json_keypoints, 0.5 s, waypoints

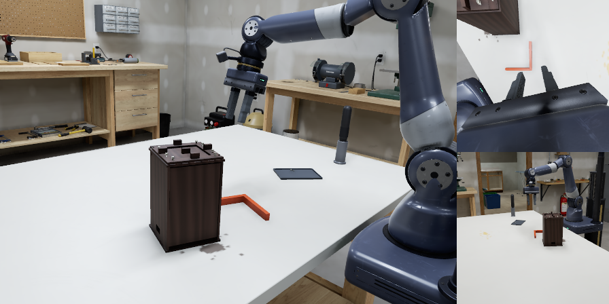R 528 130 242, 5 25 -97, 100 -8 3, 37. Base. Camera -118 867 436, 64 -71 -29, -73 -68 6
{"arm": {"points": [521.8, 100.7, 358.4, 499.4, 132.5, 241.4, 556.2, 127.9, 243.2]}, "base": [0.0, 0.0, 0.000]}

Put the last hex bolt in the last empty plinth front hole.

{"arm": {"points": [541.1, -51.5, 277.6, 512.4, -41.5, 158.1, 568.6, -32.3, 158.9]}, "base": [0.1, 0.1, 0.000]}
